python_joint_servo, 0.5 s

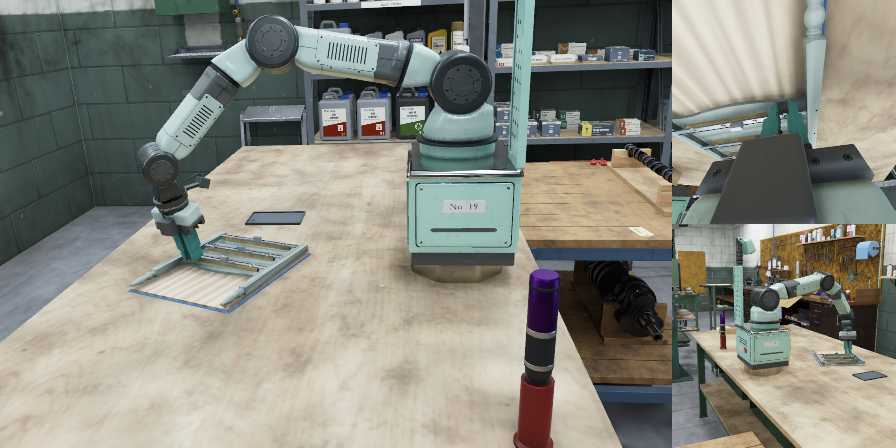R joints -4 71 14 68 -33 55 -38, 568 33 798, -9 -26 -96, 94 -34 0, 14. Camera 81 1213 1284, 13 -93 -33, -99 -12 -5
arm.servo_j([-0.077, 1.240, 0.236, 1.182, -0.578, 0.962, -0.660])
arm.gripper.move(0.014)

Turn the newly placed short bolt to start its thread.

arm.servo_j([0.044, 1.174, 0.311, 1.325, -0.550, 0.786, -0.729])
arm.gripper.move(0.019)
